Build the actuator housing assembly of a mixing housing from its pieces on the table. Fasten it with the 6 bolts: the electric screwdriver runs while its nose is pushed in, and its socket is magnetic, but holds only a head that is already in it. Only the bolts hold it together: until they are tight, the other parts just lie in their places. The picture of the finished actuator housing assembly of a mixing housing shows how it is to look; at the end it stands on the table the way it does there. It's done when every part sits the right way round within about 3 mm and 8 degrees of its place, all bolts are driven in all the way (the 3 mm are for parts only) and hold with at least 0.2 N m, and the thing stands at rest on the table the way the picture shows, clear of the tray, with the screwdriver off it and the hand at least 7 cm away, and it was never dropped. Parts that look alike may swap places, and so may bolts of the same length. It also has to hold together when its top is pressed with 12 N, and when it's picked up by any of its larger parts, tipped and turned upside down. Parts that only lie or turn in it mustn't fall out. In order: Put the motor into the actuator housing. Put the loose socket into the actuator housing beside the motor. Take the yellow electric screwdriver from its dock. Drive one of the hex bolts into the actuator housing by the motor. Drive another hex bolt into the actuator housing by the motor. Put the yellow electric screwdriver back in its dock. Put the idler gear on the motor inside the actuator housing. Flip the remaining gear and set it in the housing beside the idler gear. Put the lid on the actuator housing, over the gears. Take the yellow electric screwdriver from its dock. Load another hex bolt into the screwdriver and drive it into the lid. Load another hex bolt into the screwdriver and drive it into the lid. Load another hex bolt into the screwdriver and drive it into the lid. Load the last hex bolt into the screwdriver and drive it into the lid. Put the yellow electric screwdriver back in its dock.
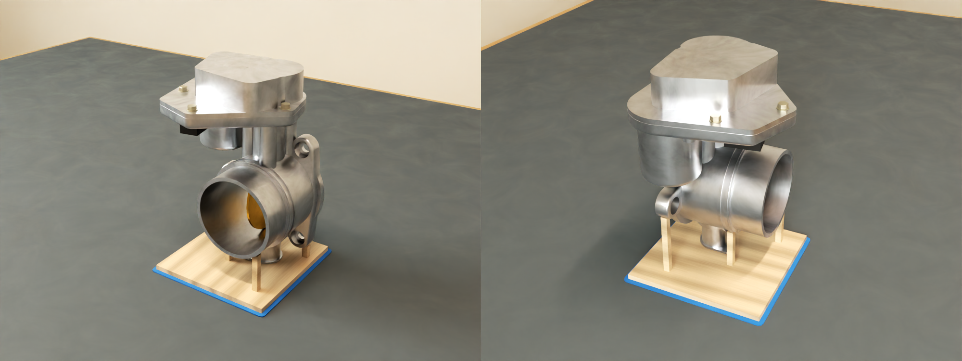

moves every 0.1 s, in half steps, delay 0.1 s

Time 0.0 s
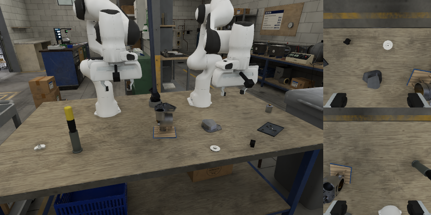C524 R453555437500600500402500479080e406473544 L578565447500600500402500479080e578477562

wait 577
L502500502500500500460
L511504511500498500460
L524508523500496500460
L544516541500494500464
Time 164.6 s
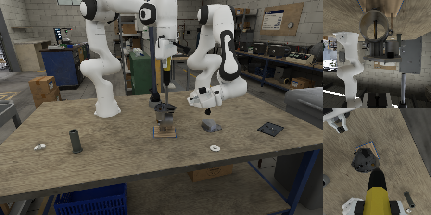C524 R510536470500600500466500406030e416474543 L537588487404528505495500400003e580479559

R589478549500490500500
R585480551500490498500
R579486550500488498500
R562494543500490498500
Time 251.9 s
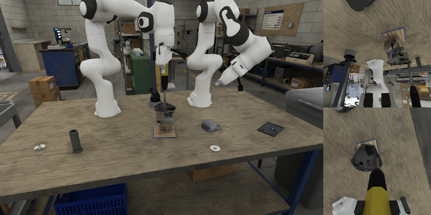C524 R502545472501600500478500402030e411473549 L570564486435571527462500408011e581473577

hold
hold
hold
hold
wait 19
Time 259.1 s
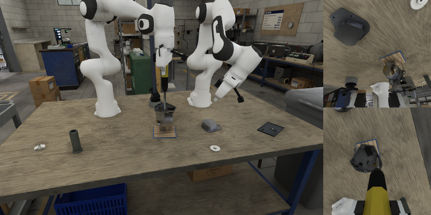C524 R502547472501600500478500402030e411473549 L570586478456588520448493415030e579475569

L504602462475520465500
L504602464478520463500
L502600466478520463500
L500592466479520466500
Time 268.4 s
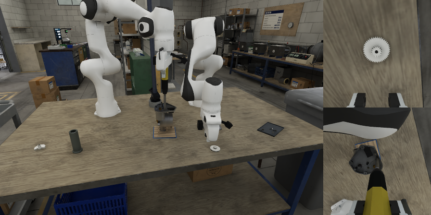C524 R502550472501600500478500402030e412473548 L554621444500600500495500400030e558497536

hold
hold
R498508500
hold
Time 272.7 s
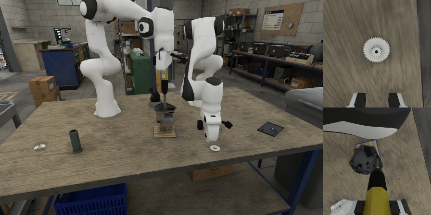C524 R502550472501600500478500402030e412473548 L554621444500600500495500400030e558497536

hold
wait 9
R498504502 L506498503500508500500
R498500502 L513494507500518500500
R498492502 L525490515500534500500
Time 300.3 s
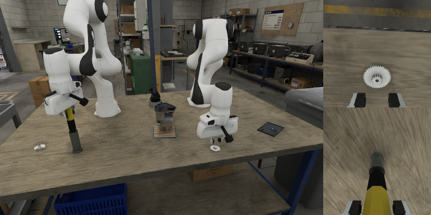C524 R392588444501600500478500402046e396473543 L565628444500600500403500474030e571499531

R502502500 L502530500
L502530500
R500496500 L500522500
R500488500 L500516500
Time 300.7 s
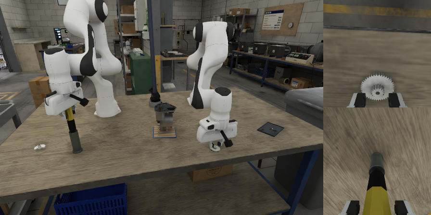C524 R392588444500600500478500402046e396473543 L565634444500600501403500474030e571503528

R500476500 L500510498
R500462500
R498452502 L500500500500500500494
R494448501500500498500 L500498500
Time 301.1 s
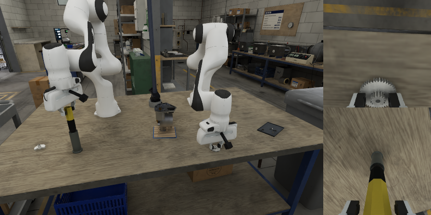C524 R392582444500600500478500402046e396472546 L565635444500600500403500474030e571504527

R480448502500500496494
R457448504499500494500 L500500502500500500494
R435458503497500492500 L500500500
R419480506497500488494 L500500500500500500494
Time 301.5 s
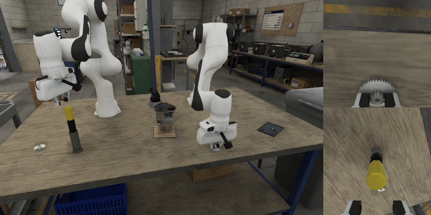C524 R383570445504600498478499402040e392472555 L565635444500600500403500474020e571504527

R411510507497500488500
R411534509497502488494
R421554510497502490500
R427566508497502490500 L500500500500500500494
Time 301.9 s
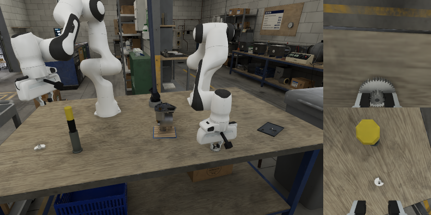C524 R367575446513599497478500402029e391473553 L565635444500600500403500474018e571504527

R433578507497500492500
R439586508497500494500
R447590507497502494500
R449594505499502494503
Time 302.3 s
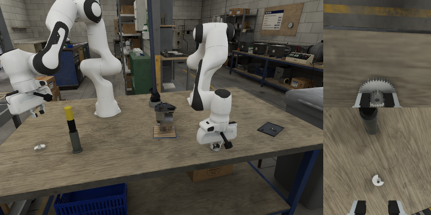C524 R352594448520598494478499403029e392475533 L565635444500600500403500474018e571503527

R453596503498500496500
R457594506498500496500
R465588504498502496495
R474582503498502496500
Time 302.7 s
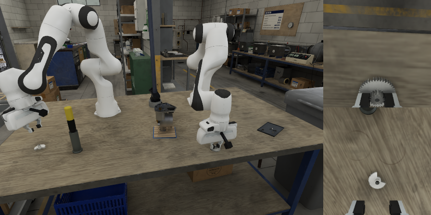C524 R343611449524597493478499402032e393481517 L565635444500600500403500474018e571503527

R486566501
R496542500
R502520498
hold
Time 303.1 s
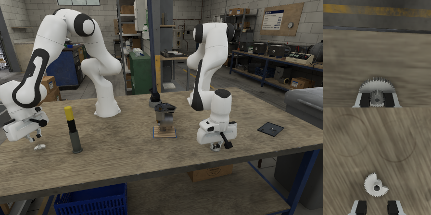C524 R341624449525597493477498403027e390489504 L565635444500600500403500474018e571504527

hold
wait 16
L500500500500500500490
L500494500
L500488500
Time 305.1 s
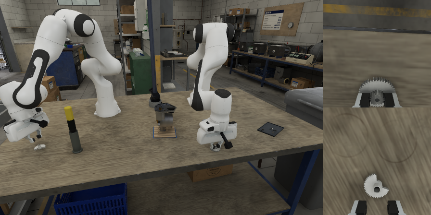C524 R341624449525597493477498403027e390489504 L565635444500600500403500474018e571503528

L496470502500504500500
L487456505500512500500
L473436511500526500500
L457428524502542500500
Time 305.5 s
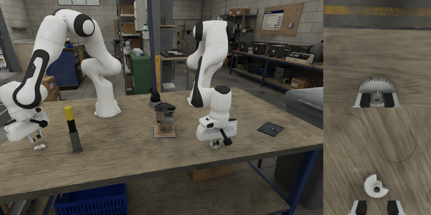C524 R341624449525597493477498403027e390489504 L563628445500600500402500481018e571498532

L447420531500554500500
L442418534500560500500
L438418536502564500500
L436422538502566500500
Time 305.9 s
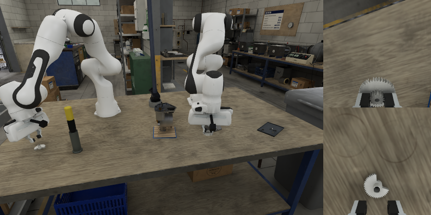C524 R341624449525597493477498403027e390489504 L552611452500600499402501521018e571487545

L434430539502566500500
L434436539502566500500
L434442537502566500500
L434448537502566502500
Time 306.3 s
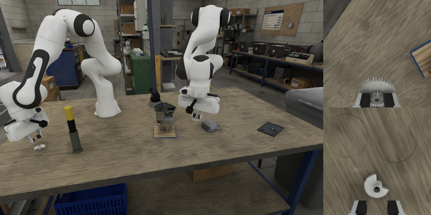C524 R341624449525597493477498403027e390489504 L538596460501600499424501565018e570481556

L434456539502566502500
L436460540500566500500
L436466540500566500500
L436472538500566500500
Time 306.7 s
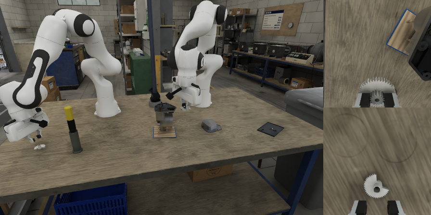C524 R341624449525597493477498403027e390489504 L526588467500600500459500591018e568478562

L436480538502564500500
L434486537502564500500
L434490535500564502500
L436496534500562502500
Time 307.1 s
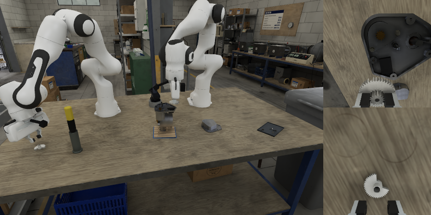C524 R341624449525597493477498403027e390489504 L511583477500600500514500599018e565477567

L449508529500552500500
L463518522500538500500
L478522514500520502500
L491520505500508502500
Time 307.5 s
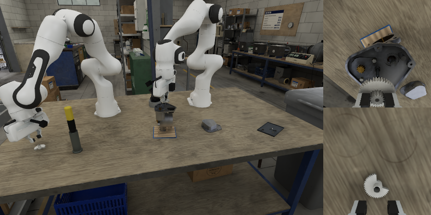C524 R341624449525597493477498403027e390489504 L501584482500600500545500589018e564477566

L500512500
L500504500500500500500
hold
hold
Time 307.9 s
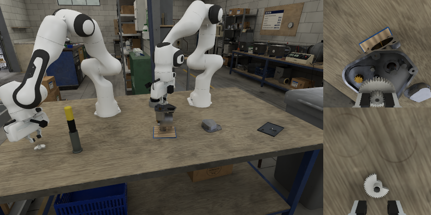C524 R341624449525597493477498403027e390489504 L500587483500600500549500587018e563478565

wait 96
R502504500 L500502500
R502510500 L500504498
R504520500e504514482 L500508498
R504528498500500498500 L498508500
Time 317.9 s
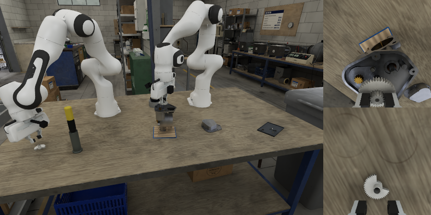C524 R341625449525597492477498403027e390491502 L500588482500600500549500587018e563478564

R506532499 L500508500
R502528498 L500508500
R504522498 L500508500
R502516500
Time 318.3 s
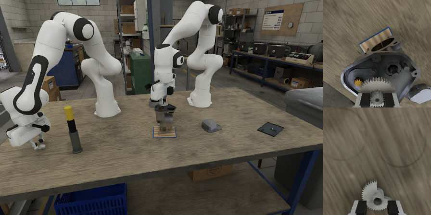C524 R342631449526596493477499403027e390494498 L500589482500600500549500587018e563478563

R502512500
hold
hold
hold
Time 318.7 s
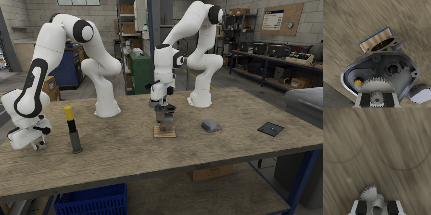C524 R342633449526596493477499403027e390495497 L500589482500600500549500587018e563478563

R498500500498500500473
hold
hold
R502500500
hold
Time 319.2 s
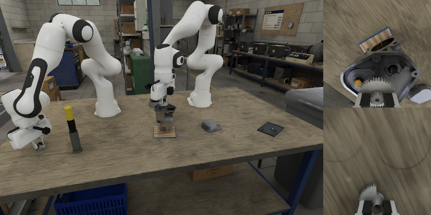C524 R342633449526596492477498403013e389495497 L500589482500600500549500587018e563478563

hold
L500506500500500500500
hold
hold
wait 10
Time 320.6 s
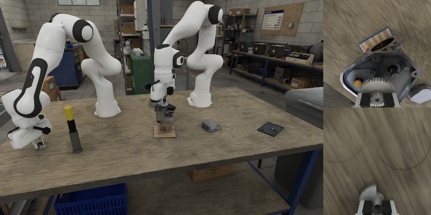C524 R342633449526596492477498403013e389495498 L500589483500600500549500587018e563478563

hold
hold
hold
hold
hold
hold
hold
hold
hold
hold
hold
hold
hold
hold
L500502498
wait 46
L500502498
L500514498
L500522498
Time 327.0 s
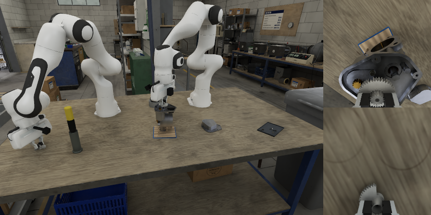C524 R342633449526596492477498403013e389495498 L500590482500600500549500587018e563479562

L500520498
L500512500
hold
hold
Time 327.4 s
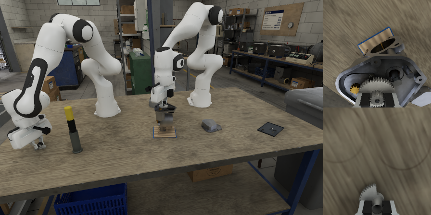C524 R342633449526596492477498403013e389495498 L500592483500600500549500587018e563479562

hold
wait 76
L502508500
L502506500
L502504500
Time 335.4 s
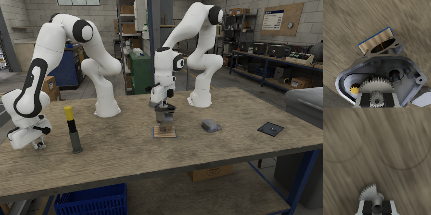C524 R342633449526596492477498403013e389495498 L500592483500600500549501587018e563479562

L502506500502500498500
L502508500504500496500
L500508500505500494500
L500510500505500494500
L500510500504500496500
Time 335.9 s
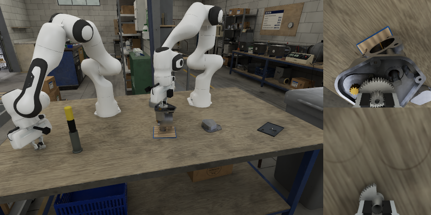C524 R342633449526596492477498403013e389495498 L500592483503600502549497587018e562479560

hold
hold
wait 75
L500508500
L500504500500500502500
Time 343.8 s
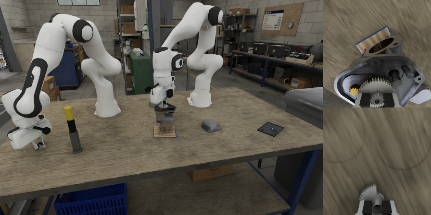C524 R342633449526596492477498403013e389495498 L500592483503600503549496587018e562480560

L502500500
L502494500498500504500
L502492500
hold
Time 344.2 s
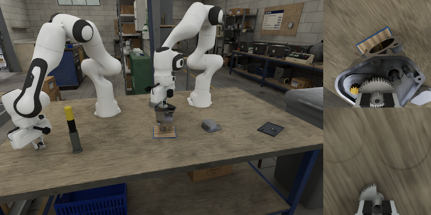C524 R342633449526596492477498403013e389495498 L500592483501600501549499587018e563479561

hold
hold
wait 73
L502500500504500496500
hold
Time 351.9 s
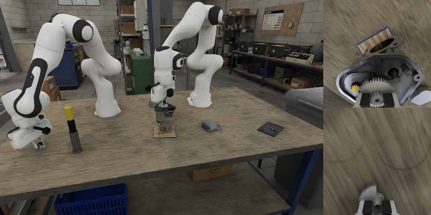C524 R342633449526596492477498403013e389495498 L500591483501600502549497587018e563479561

L500500500504502496500
L502500502504502496500
L500500502504500496500
hold
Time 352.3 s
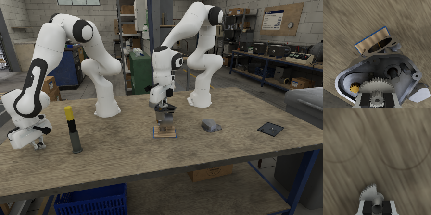C524 R342633449526596492477498403013e389495498 L500591483504600505549493587018e562480560

L500502502
hold
L500504500
L500506500
L500506500
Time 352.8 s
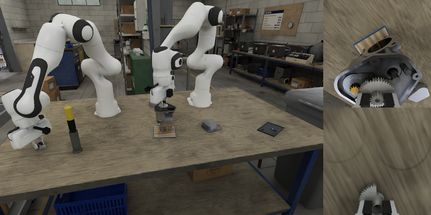C524 R342633449526596492477498403013e389495498 L500592483504600506549493587018e562480559

hold
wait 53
L500502500
L502504500
hold
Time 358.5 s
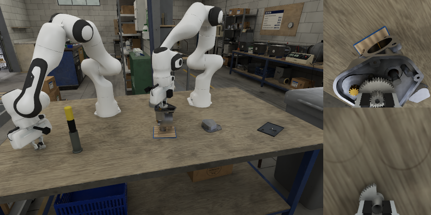C524 R342633449526596492477498403013e389495498 L500592482504600506549493587018e562480559

L502504500
hold
hold
hold
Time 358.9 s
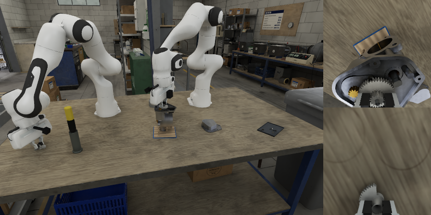C524 R342633449526596492477498403013e389495498 L500593483504600506549493587018e562480559

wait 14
L502502500
L502502500498500500500
L502504500
L502504500498500502500
hold
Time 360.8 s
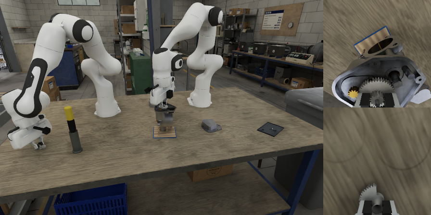C524 R342633449526596492477498403013e389495498 L500593483503600504549495587018e562480559

hold
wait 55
R500496500 L502500500500500500515
R500490500 L502500500500500500506
R502480496502500500500
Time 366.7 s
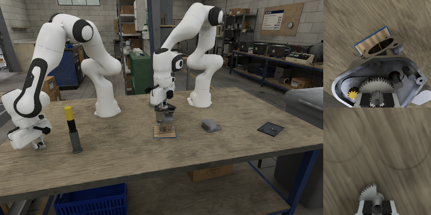C524 R342633449526596492477498403013e389495498 L500594483503600504549495587018e562480559

R509466493506502499500
R522450484510506497500 L500500498
R539436472517512494500
R554430463525518493500 L500498500
